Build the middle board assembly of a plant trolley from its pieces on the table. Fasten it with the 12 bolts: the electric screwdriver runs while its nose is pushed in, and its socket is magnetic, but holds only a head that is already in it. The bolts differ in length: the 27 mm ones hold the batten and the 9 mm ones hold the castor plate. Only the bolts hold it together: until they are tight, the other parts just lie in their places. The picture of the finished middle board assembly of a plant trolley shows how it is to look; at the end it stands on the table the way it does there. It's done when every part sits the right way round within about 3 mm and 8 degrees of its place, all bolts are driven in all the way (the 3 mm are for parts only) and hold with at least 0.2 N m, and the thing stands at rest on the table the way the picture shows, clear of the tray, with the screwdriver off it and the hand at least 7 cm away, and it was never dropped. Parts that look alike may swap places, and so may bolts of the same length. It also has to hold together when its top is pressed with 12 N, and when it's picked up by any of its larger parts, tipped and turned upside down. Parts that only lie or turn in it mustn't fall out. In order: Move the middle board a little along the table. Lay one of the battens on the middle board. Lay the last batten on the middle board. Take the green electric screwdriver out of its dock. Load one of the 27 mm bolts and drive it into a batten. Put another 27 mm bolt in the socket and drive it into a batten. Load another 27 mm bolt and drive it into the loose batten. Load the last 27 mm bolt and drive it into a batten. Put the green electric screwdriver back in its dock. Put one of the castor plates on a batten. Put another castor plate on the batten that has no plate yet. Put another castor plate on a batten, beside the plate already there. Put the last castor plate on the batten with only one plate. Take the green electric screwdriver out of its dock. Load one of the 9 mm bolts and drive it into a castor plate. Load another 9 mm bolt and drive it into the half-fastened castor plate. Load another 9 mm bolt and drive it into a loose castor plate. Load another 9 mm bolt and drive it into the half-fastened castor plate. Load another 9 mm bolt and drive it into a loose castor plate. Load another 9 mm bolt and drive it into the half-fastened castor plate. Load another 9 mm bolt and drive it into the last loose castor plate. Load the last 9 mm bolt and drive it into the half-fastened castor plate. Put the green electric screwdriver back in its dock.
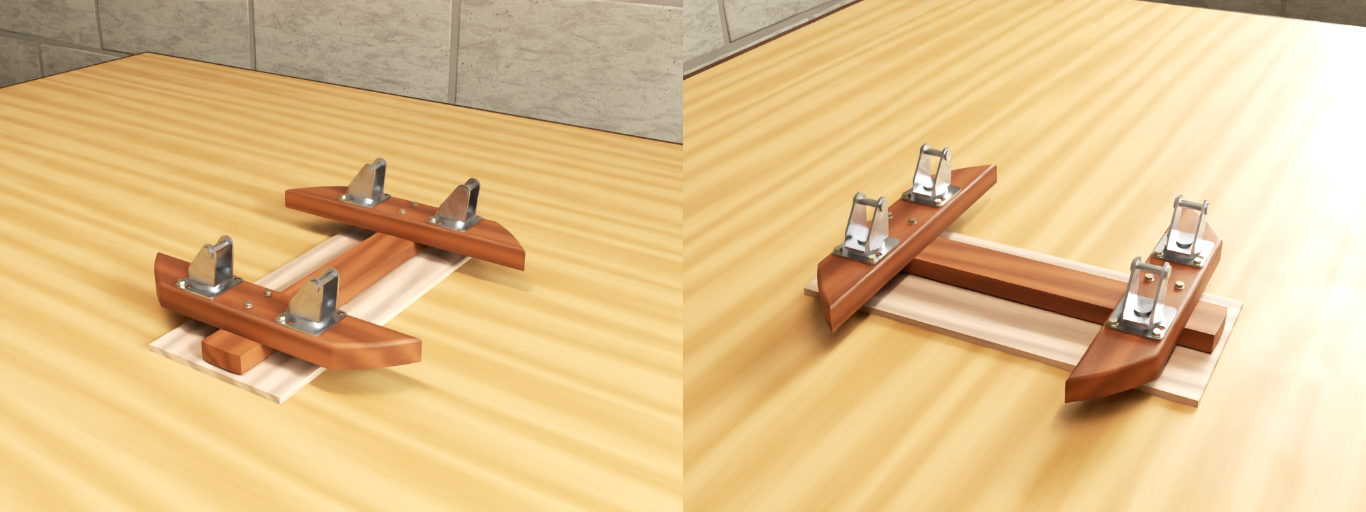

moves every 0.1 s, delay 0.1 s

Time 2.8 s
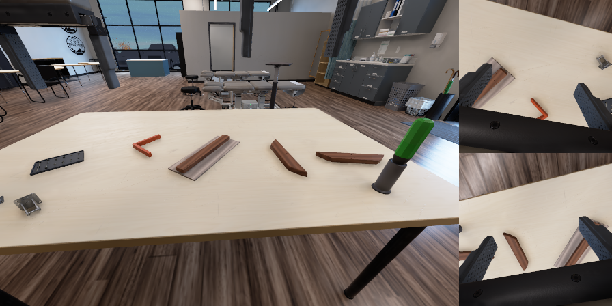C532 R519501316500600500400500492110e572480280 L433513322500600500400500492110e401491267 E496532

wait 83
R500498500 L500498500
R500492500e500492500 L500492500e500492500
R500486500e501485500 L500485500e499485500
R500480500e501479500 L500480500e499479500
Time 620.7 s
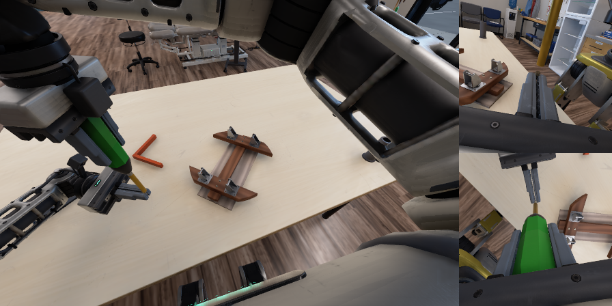C550 R450554293500600500510500599033e519511310 L450593293599500485485500401002e388574232 E485550

R499502500 L500499500
R500501500
R500500500
R500500501
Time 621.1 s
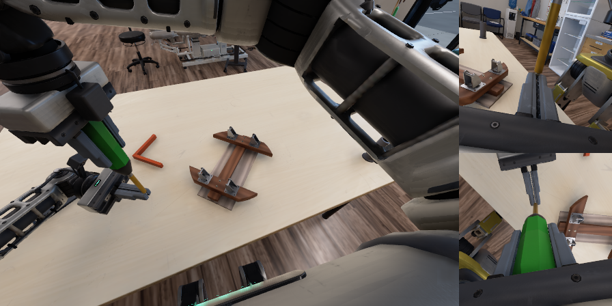C550 R449556293500600500510500599033e519512310 L450593293599500485485500401002e388574232 E485550

R500500500
R500500499
hold
R501500500
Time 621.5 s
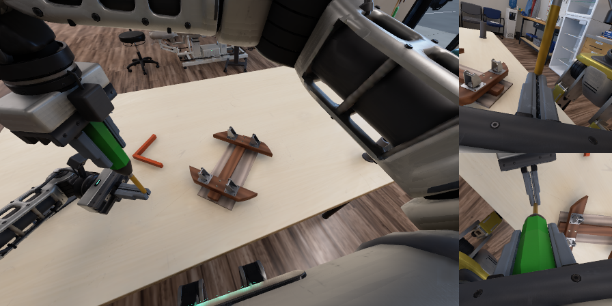C550 R449556293500600500510500599033e519512310 L450593293599500485485500401002e388574232 E485550

R501501501500495500500
R501502500500486499500
R500502499500479499500
R500503499500475500500
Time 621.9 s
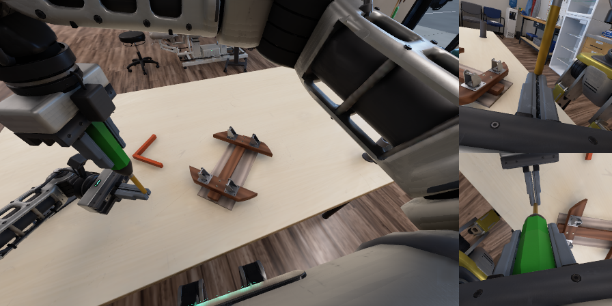C550 R449556293499600500501500600033e519512310 L450594293599501485485500401002e388574232 E485550

R500503500500486500500
R500502500500512500500
R500501500500534500500
R500501500500542500500
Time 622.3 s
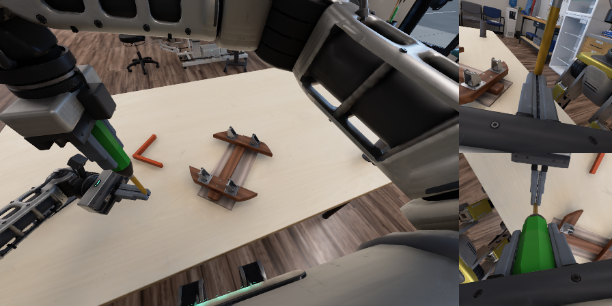C551 R449557293500600500487500599033e519513310 L450594293599501485485500401001e388574232 E485550

R501501500500543500500
R501501500500543500500
R500501500500543500500
R500501500500543500500
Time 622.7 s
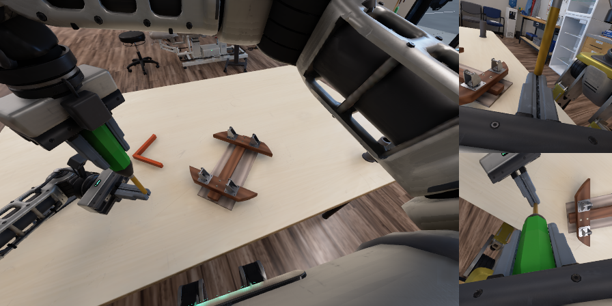C550 R449557293500600500554500584033e519510310 L450594293599501485485500401002e388574232 E485550

R500501500500544500500
R500501500500544500500
R500501500500543500500
R500501500500543500500
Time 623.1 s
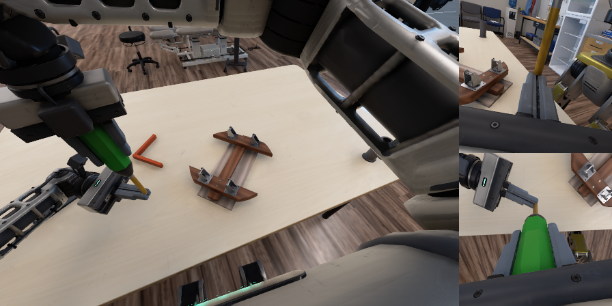C550 R449557293500600500590500544033e520508309 L450594293599501485485500401001e388574232 E485550

R500500499500536500500
R500498500500519500500
R500498500
hold
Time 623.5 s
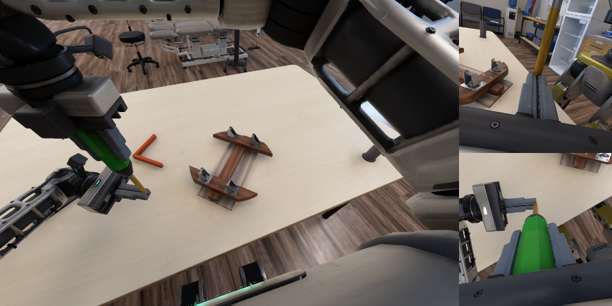C550 R449556293500600500600500498033e520506309 L450593293599501485485500401001e388574232 E485550

hold
hold
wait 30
L500500500500500500514
L500500500500500500511
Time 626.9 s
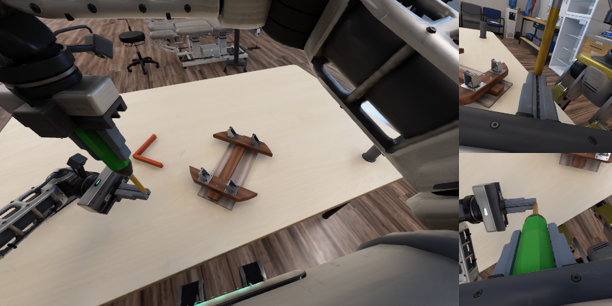C550 R449556293500600500600500498033e520506309 L450593293599500485485500401006e388574232 E485550

hold
hold
R501498500
R505499504 L496501500
R511500508 L490501501
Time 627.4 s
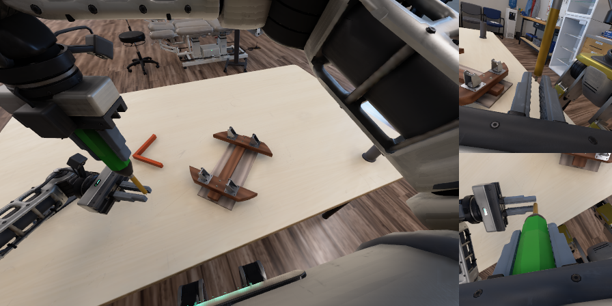C550 R449556293500600500600500498033e520506309 L450593293599500485485500401012e388574232 E485550

R519502515 L480502503501501503500
R527502521499500500500 L470504504503502508497
R535503528 L460508505506503513506
R540504532 L453511506508505518500
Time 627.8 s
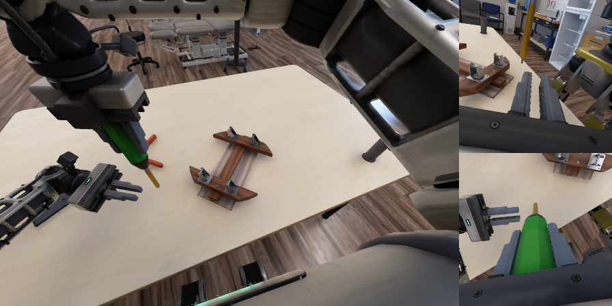C550 R459558301500600499600500498033e533507315 L440595295598509483483502401008e386570235 E485550

R542504533 L449513508509506523500
R542504533 L447514509510507525500e493476516
R542504533 L445515508511507526500
R542504533 L443515508511507527500
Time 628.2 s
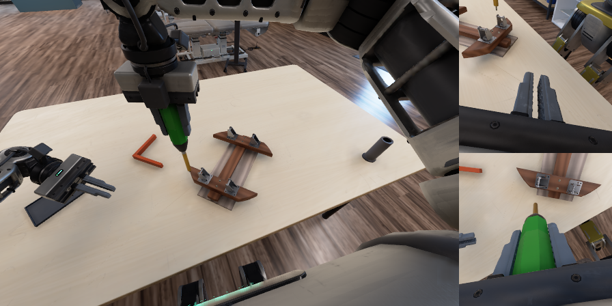C551 R475560313499600499600500497033e547510318 L420600297590538479474508404008e383563240 E485550

R542504532 L443515508511507527500
R541504532 L443515509511507527500
R541504533 L442515509511507527500
R541503534 L441515510511507527500
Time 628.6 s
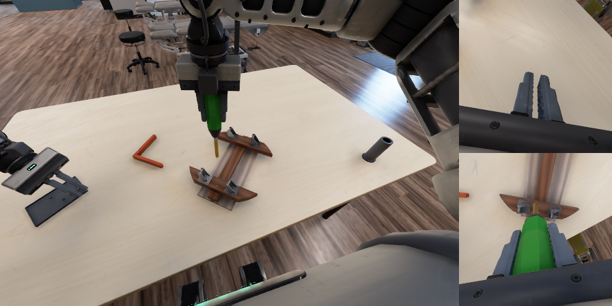C551 R493562328499600499600500498033e564513318 L396606301566572480461510408008e381556244 E485550

R541504533 L440514510511507527500
R541504533 L440513511511507527500
R541504532 L442512511511506526500
R539504530 L446512510510506524500
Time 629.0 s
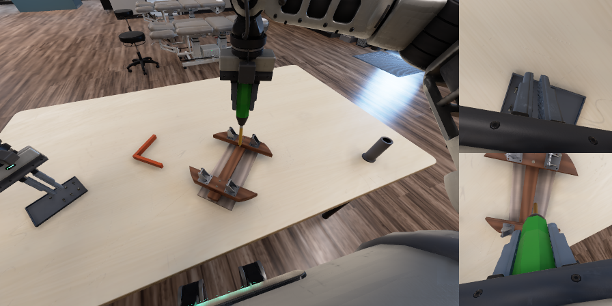C551 R511565342500600499600500498033e577517315 L370612305532594488449506414008e380551246 E485550

R532508525 L457516508508505519500
R524513519 L469519507506504514500
R515518512 L483521504504503508500
R508521506 L493520502502501504500
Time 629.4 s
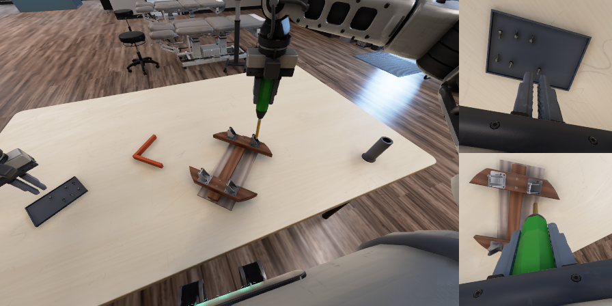C550 R526570354500600499600500498033e585521313 L350619309502600499441500419008e380551246 E485550

R503520502e503505499 L497516500501500502500
R500517500 L499511501
R499512499
R499508499 L501502500
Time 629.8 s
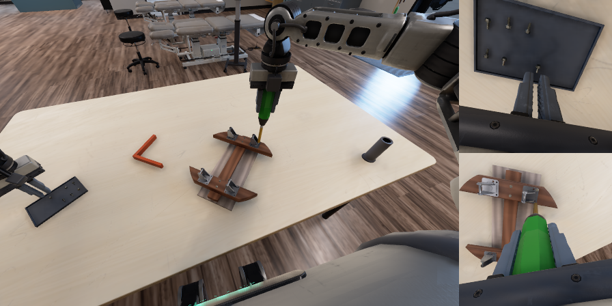C551 R527578355500600499600500498033e585523313 L349625309500600500441500419008e382553247 E485550

R499503499
L500500499
R500499500
hold
